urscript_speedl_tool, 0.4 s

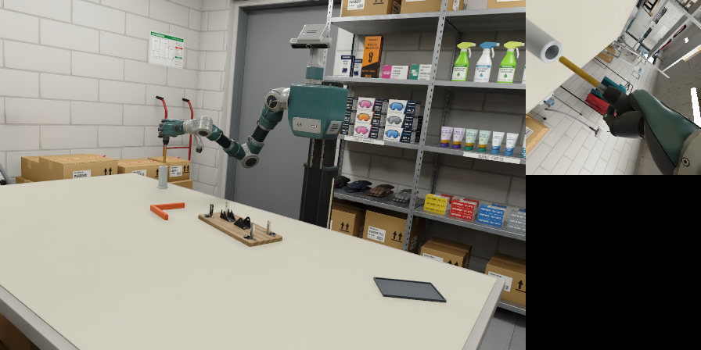R -450 170 1843, -67 11 73, -73 9 -68, 0, tips 35 65 102, 20 39 66, 6 38 66, -10 35 60, -23 34 57. Base. Camera 420, 2 18 98, 100 -9 0

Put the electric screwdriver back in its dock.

speedl(in_tool([0.017, 0.005, 0.006, 0.00, 0.00, 0.00]), a=5)
rq_move(254)
set_thumb([0.000, 0.000, 0.000])
set_index([0.000, 0.000, 0.000])
set_middle([0.000, 0.000, 0.000])
set_ring([0.000, 0.000, 0.000])
set_little([0.000, 0.000, 0.000])
set_base([0.000, 0.000, 0.000])
